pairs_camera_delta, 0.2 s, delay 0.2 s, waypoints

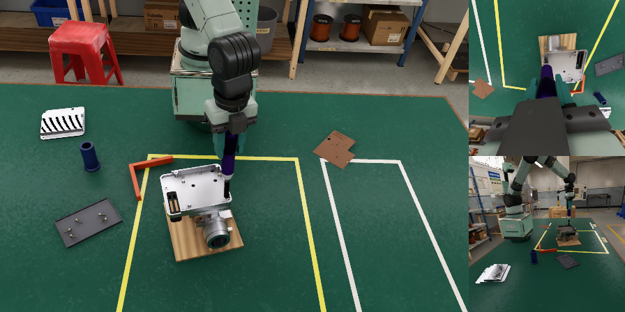R -12 -17 851, -5 71 70, -92 24 -31, 34. Camera 869, 5 -72 -70

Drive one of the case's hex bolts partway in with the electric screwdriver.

position x=+0 y=+3 z=+4 rotation rx=+0.3 ry=+0.0 rz=+0.1 grip=-8
